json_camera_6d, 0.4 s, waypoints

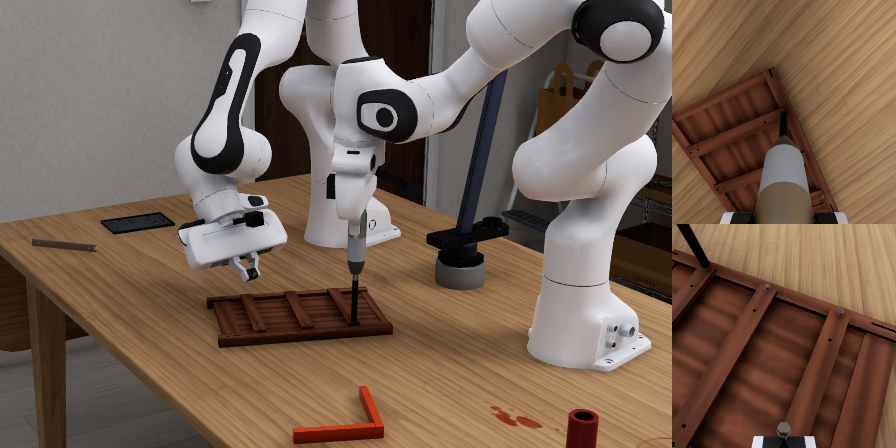R -159 91 1969, 43 86 -27, -79 21 -58, 2. L 37 -2 1844, -2 95 31, -19 30 -93, 32. Camera 774, 2 -95 -31
{"right": {"position": [-0.159, 0.091, 1.969], "rotation": [0.440, -0.461, -0.771, -0.791, 0.208, -0.576], "gripper": 0.002}, "left": {"position": [0.037, -0.002, 1.844], "rotation": [0.982, 0.073, -0.173, -0.187, 0.302, -0.935], "gripper": 0.032}}

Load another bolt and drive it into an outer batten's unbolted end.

{"right": {"position": [-0.114, 0.128, 1.895], "rotation": [0.414, -0.568, -0.711, -0.776, 0.188, -0.602], "gripper": 0.000}, "left": {"position": [0.037, 0.000, 1.844], "rotation": [0.982, 0.061, -0.178, -0.188, 0.299, -0.936], "gripper": 0.000}}
